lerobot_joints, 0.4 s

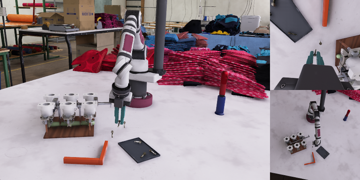R joints -17 49 83 -27 77 -16, 395 100 69, -24 -17 -96, 28 -96 10, 11. Camera 1215 547 495, -87 -40 -30, -43 90 3
{"j1.pos": -17.3, "j2.pos": 49.0, "j3.pos": 82.6, "j4.pos": -27.4, "j5.pos": 76.7, "j6.pos": -16.3, "grip.pos": 13}

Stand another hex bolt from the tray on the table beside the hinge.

{"j1.pos": -14.9, "j2.pos": 63.4, "j3.pos": 65.4, "j4.pos": -37.2, "j5.pos": 101.0, "j6.pos": -39.6, "grip.pos": 0}
